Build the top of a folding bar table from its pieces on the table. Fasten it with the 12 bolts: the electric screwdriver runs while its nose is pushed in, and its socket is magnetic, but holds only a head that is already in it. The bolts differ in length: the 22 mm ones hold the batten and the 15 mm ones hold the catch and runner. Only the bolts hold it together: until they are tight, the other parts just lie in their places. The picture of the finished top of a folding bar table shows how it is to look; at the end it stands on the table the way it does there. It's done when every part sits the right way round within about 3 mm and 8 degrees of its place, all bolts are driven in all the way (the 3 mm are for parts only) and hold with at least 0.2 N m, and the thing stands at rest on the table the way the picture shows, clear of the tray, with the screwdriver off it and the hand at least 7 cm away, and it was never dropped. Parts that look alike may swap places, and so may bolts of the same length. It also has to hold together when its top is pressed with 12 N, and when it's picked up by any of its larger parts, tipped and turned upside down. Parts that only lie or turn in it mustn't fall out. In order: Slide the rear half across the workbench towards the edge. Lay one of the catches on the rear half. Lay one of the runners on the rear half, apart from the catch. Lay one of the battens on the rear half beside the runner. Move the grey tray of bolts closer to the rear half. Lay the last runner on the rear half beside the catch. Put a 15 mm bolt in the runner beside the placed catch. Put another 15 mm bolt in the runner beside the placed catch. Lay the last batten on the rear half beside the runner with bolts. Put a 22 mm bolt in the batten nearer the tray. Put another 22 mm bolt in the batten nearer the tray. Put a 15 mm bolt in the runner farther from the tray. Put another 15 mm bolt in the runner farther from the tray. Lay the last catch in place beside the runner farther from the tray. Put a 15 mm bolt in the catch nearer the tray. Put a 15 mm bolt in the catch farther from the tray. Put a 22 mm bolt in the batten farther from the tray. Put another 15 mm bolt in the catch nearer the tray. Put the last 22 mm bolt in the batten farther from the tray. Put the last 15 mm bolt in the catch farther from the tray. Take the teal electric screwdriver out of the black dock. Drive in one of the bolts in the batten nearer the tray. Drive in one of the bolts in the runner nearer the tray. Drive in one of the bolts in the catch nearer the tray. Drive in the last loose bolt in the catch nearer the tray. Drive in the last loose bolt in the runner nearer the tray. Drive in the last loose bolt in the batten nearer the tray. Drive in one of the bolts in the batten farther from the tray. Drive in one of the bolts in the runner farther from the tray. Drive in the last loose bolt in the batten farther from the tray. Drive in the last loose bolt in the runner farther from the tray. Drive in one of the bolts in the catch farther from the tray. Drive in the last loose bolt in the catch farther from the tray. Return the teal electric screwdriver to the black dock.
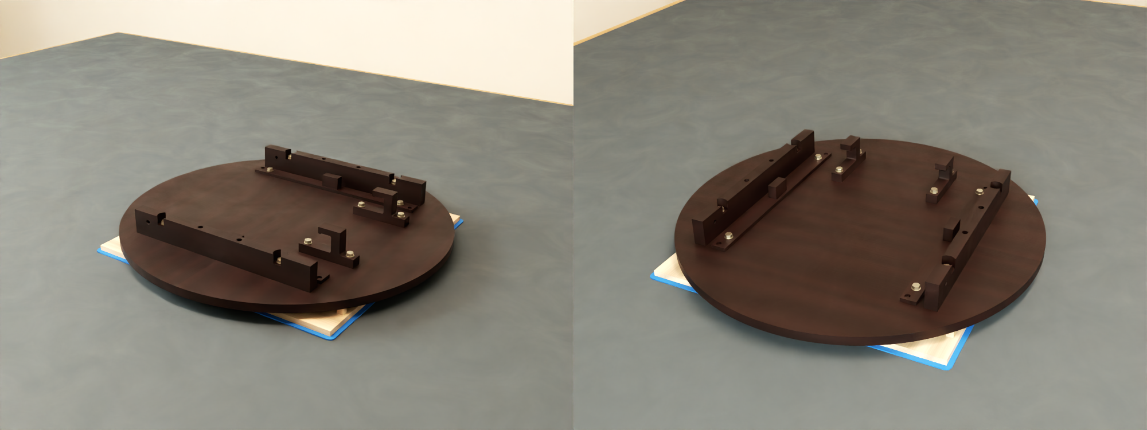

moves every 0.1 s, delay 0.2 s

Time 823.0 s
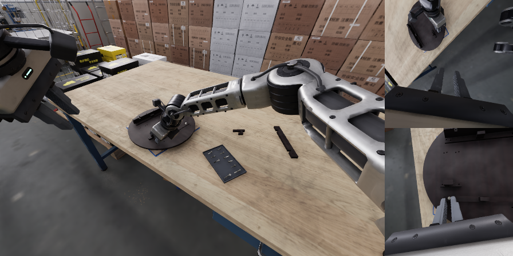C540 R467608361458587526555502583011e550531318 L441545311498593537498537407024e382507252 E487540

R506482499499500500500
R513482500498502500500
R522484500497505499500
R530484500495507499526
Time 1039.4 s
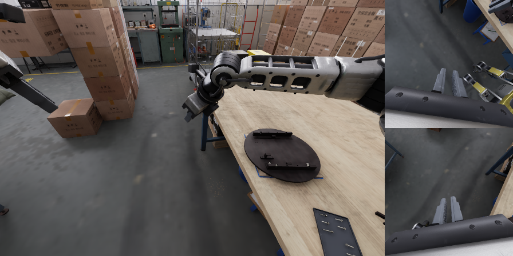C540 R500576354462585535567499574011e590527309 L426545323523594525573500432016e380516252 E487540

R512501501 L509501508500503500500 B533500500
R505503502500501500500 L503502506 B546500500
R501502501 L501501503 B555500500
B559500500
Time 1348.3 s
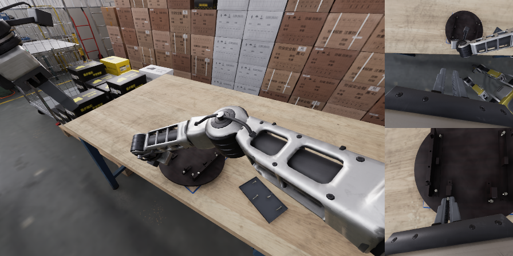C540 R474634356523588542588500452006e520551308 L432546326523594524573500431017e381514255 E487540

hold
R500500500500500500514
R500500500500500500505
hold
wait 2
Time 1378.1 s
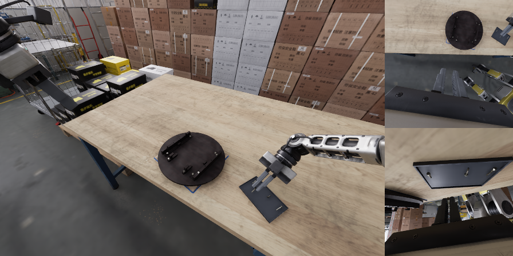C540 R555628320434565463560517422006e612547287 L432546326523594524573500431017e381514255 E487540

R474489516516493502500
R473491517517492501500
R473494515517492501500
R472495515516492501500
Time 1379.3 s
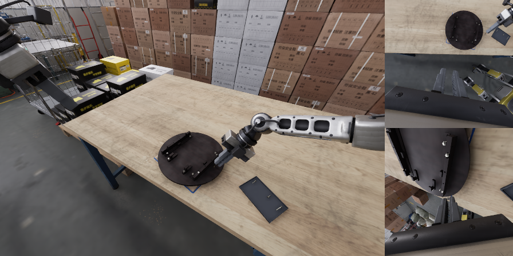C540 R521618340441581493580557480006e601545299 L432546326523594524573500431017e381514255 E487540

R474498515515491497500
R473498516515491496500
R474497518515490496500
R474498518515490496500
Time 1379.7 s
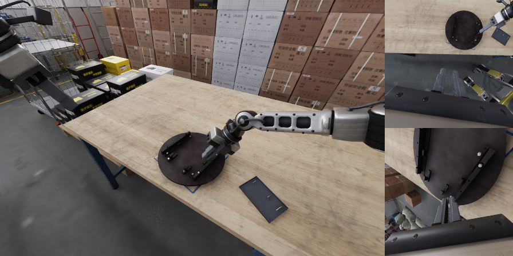C540 R510617347445583503584555504006e593545306 L432546326523594524573500431017e381514255 E487540

R474498517515490495500
R473499516514490494500
R472500515514490494500
R473500515514490494500
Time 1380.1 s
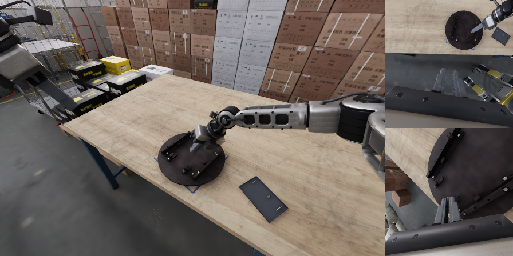C540 R498616355450585514585545529006e582544312 L432546326523594524573500431017e381514255 E487540

R475500516514490494500
R475501516513490493500
R474503516513490493500
R475506514513490493500
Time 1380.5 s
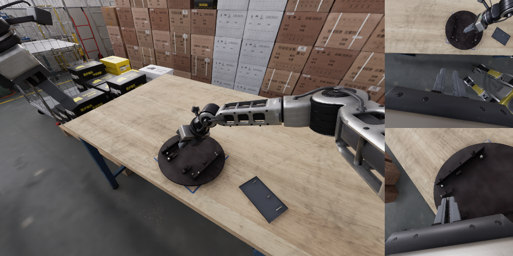C540 R487616362455586524582529549006e569543316 L432546326523594524573500431017e381514255 E487540

R478510513512491493500
R483514510509493494500
R487517507506495495500e477506499
R493515503
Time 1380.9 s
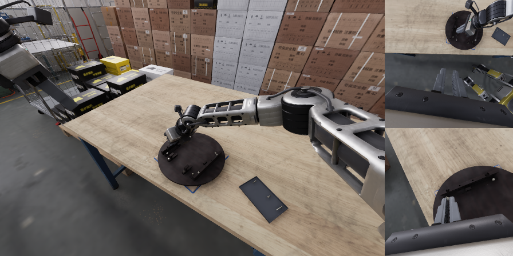C540 R477620368461586534576510564006e556545317 L432546326523594524573500431017e381514255 E487540

R497509502502499500500
R499505501
R500502500500500500500
hold
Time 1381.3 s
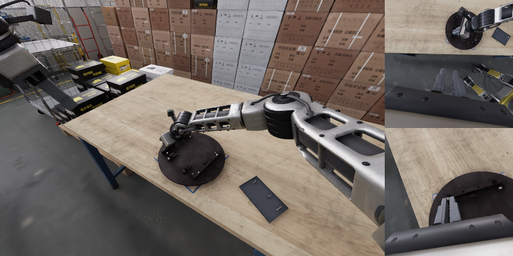C540 R474625369462585536574505567006e551547317 L432545326523594524573500431017e382514255 E487540

R500500500
hold
hold
hold
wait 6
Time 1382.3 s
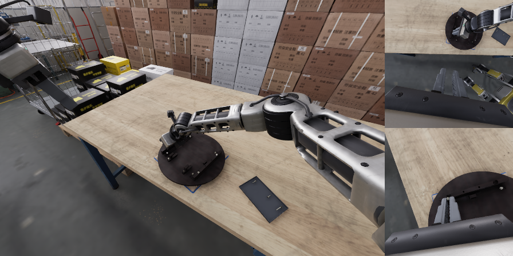C540 R474625369462585536574505567006e551547317 L432545326523594524573500431017e381514255 E487540

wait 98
R498500501
R497501503
R497502503
R497503503
R498505502
R499506501
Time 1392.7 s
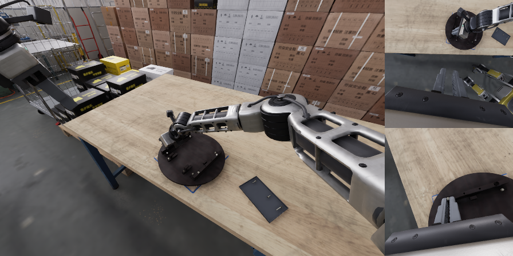C540 R473626370462585536574505567006e549548316 L432546326523594524573500431017e382514255 E487540

R500505501
R500503500
hold
hold
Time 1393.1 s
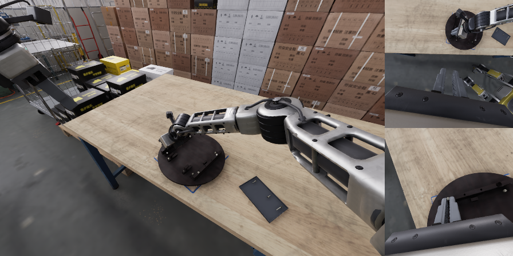C540 R472628371462585536574505567006e548550316 L432545326523594524573500431017e381514255 E487540

hold
hold
hold
R500500501
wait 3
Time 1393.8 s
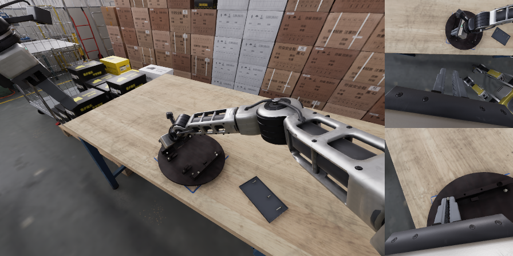C540 R473628371462585536574505567006e548550316 L432545326523594524573500431017e381514255 E487540

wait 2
R499501500
R499502500
R499502500
R500502500
hold
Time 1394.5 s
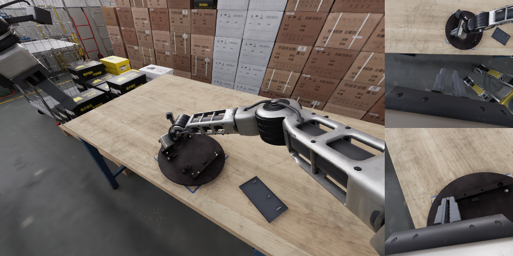C540 R472628371462585536574505567006e548550316 L432545326523594524573500431017e381514255 E487540

R501503499
hold
hold
hold
hold
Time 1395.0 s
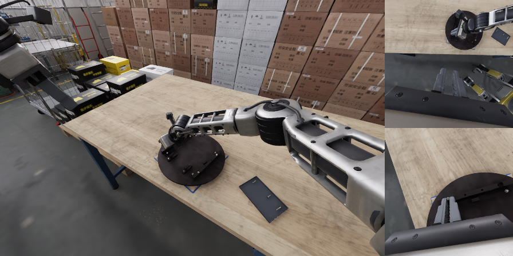C540 R472628371462585536574505567006e548551316 L432545326523594524573500431017e381514255 E487540

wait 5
R500501499
R500499499
R500498499
R500499500
R501501500
R500503500
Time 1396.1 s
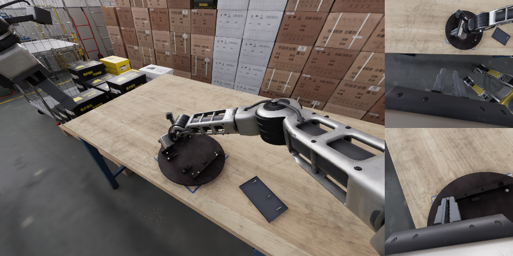C540 R472628371462585536574505567006e548550316 L432545326523594524573500431017e381514255 E487540

R500503500
R500503499
R500502500
hold
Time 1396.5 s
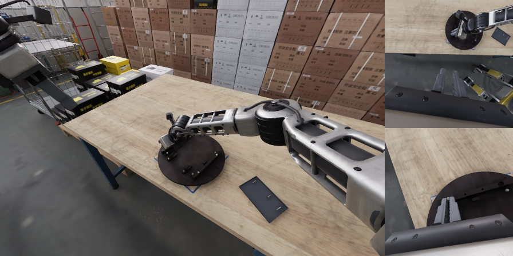C540 R472629371462585536574505567006e548551316 L432545326523594524573500431017e382514255 E487540

hold
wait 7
R500501500
R500502500
R500503500
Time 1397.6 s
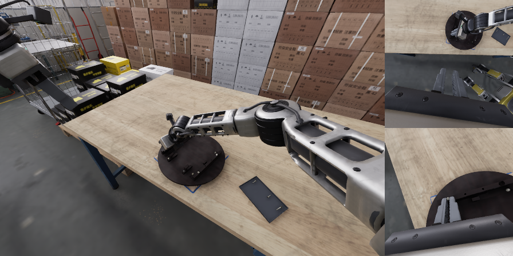C540 R472629371462585536574505567006e548551316 L432545326523594524573500431017e381514255 E487540

R500502499
hold
hold
hold
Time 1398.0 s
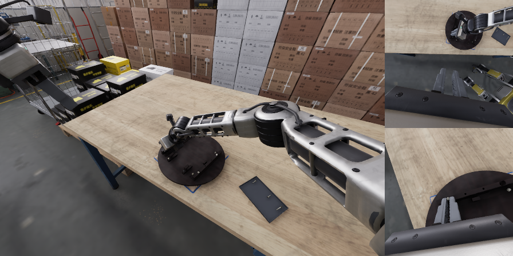C540 R472630371462585536574505567006e547552315 L432545326523594524573500431017e381514255 E487540

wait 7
R500501500
hold
hold
hold
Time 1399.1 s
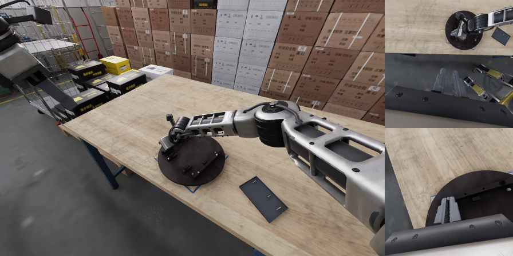C540 R472631371462585536574505567006e547552315 L432545326523594524573500431017e381514255 E487540

hold
hold
hold
hold
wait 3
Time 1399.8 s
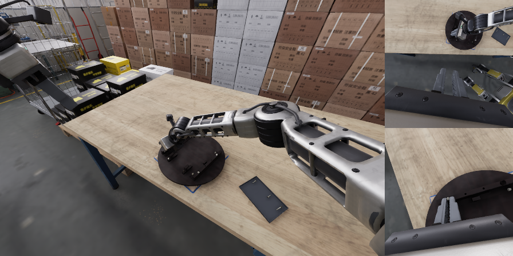C540 R472631371462585536574505567006e547552315 L432545326523594524573500431017e381514255 E487540

hold
hold
R500500500500500500515
R500500500500500500505
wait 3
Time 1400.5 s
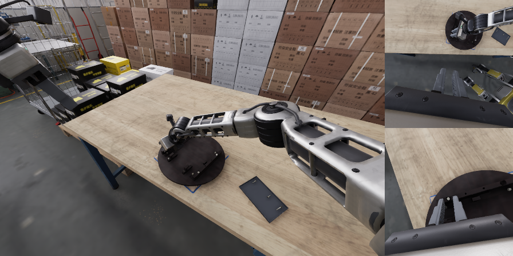C540 R472631371462585536574505567011e547552315 L432545326523594524573500431017e381514255 E487540

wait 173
R500498500
R500495499
R501489499
R502484499
R506481498501499498500
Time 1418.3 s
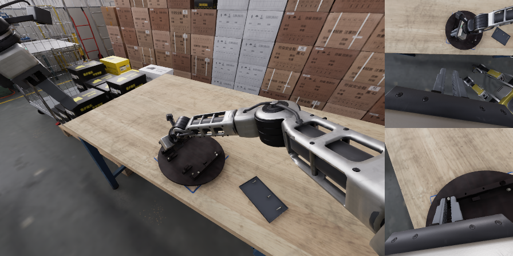C540 R472629370462585536574505567011e548550316 L432546326523594524573500431017e381514255 E487540

R510481495501498495500
R518482491503496491500
R525485488504494488500
R531489485504493486500
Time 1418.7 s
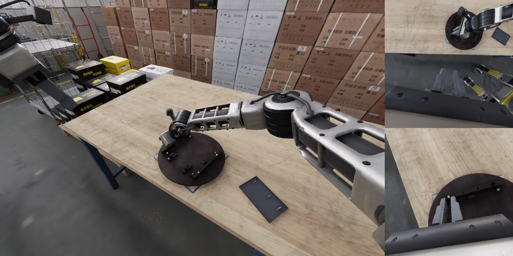C540 R476621369466587537573500569011e554543317 L432546326523594524573500431017e381514255 E487540

R534493483504492484500e515477501
R535497482503491483500
R535499481502491483500
R535501481502492483500
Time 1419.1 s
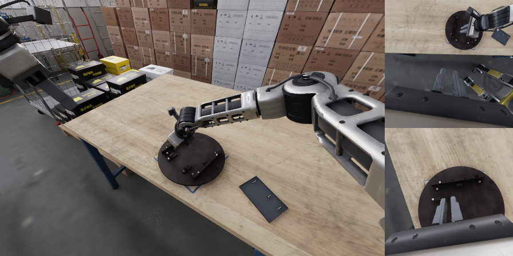C540 R489617362481590539562480576011e561534318 L432546326523594524573500431017e381514255 E487540

R535500482502492483500
R534500482501491482500
R534500482500491482500
R534501482499492483500e510496498
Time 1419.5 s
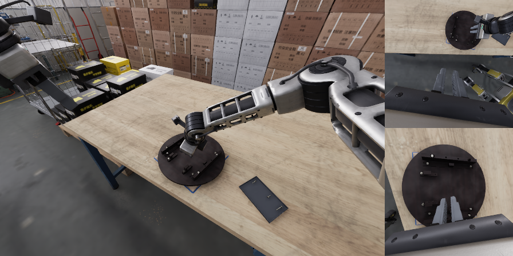C540 R504617353498591541545464582011e565528317 L432546326523594524573500431017e381514255 E487540

R535501481499492483500e512500498
R535501481498492483500e514505498
R534501482498492483500 Le500500500
R534502482497492483500
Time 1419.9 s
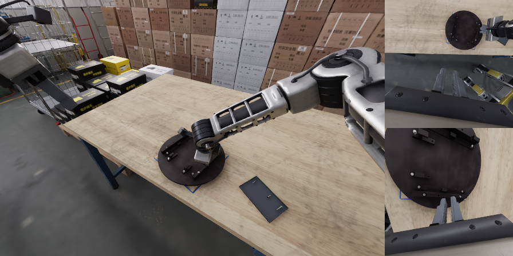C540 R519617345517590541523456587011e571528316 L432546326523594524573500431017e381514255 E487540

R534501482496492483500e511506497
R533499483496493483500e512508497
R534502482495493483500e512511497
R533503483494493483500e511511497
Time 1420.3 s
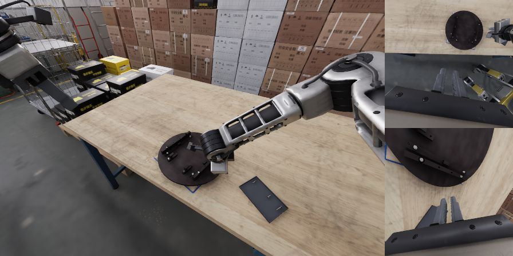C540 R534617337534585539502458591011e576530315 L432546326523594524573500431017e382514255 E487540

R533503483494493483500e511513496
R534503483494493483500
R534502485493494484500
R533503484492494484500
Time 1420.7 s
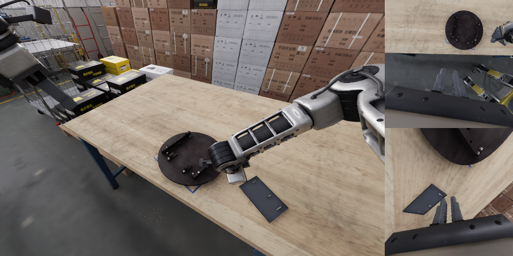C540 R548618329550578537482468593011e580534313 L432545326523594524573500431017e382514255 E487540

R532504482492495484500
R530507482492495484500
R528510484492495485500
R523513487493497488500
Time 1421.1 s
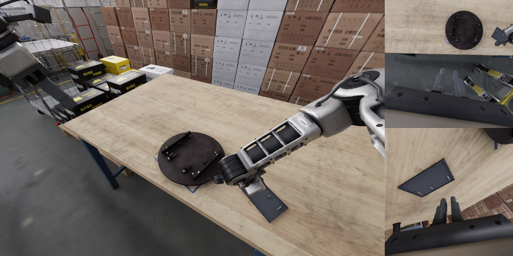C540 R563619322565569533468485593011e581536313 L432545326523594524573500431017e382514255 E487540

R517515490495498492500
R510513494497499496500
R505508497e503510497
R501504499
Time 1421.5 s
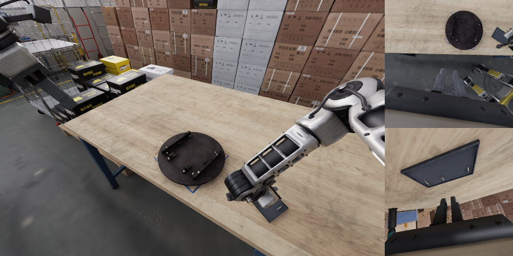C540 R572625317573561531462499592011e580540313 L432545326523594524573500431017e382514255 E487540

R500502500500500500500
hold
hold
hold
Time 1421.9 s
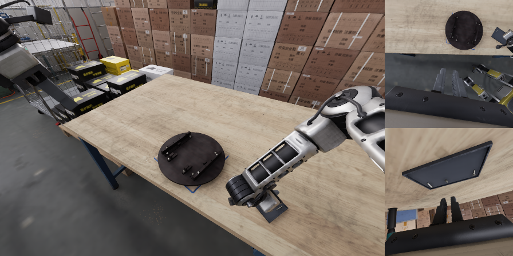C540 R572627316574560530462500592011e581543312 L432546326523594524573500431017e381514255 E487540

hold
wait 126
R500502500
R501506501500499500500
R502512502500497500500e501510498
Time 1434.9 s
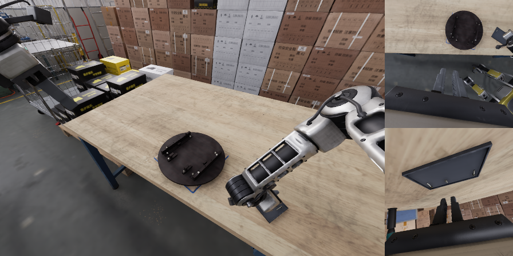C540 R572627316574560530462500592011e581543312 L432546326523594524573500431017e381514255 E487540

R502518502500496500500e504517495
R501519501500496500500
R500516501500496500500
R499513501
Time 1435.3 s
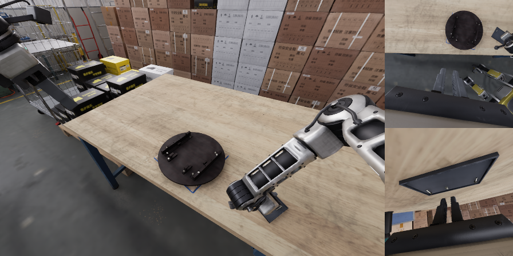C540 R573634317572560534457500591011e581549311 L432546326523594524573500431017e381514255 E487540

R499510500
R500507500
R500504500
R500502500
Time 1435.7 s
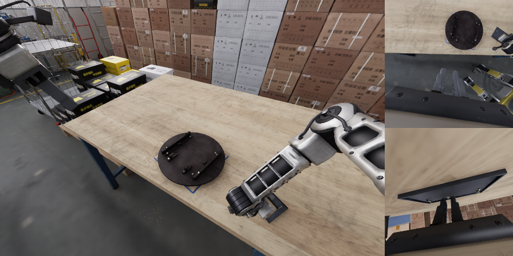C540 R573639317572560536455500590011e579552311 L432546326523594524573500431017e381514255 E487540

hold
R500501499500500500489
hold
hold
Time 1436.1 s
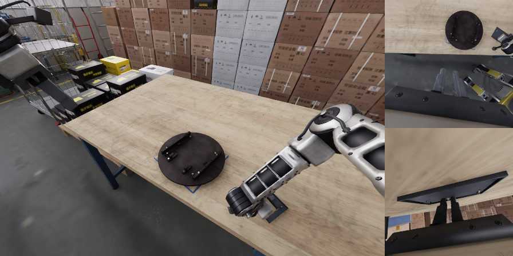C540 R573639317572560536455500590006e579552311 L432546326523594524573500431017e381514255 E487540

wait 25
R500500500
R500496500
R499490501499500502500
R496483502498500505500
R491479503497500508500e519482496
